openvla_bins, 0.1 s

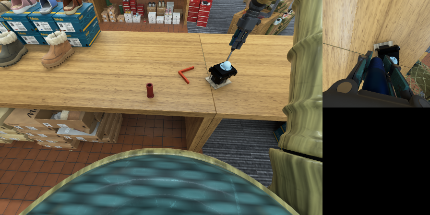R 454 -386 815, -15 67 73, 1 74 -67, 31. Base. Camera 656, 0 -59 -81

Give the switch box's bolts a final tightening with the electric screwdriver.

128 127 128 128 128 128 0 128 128 128
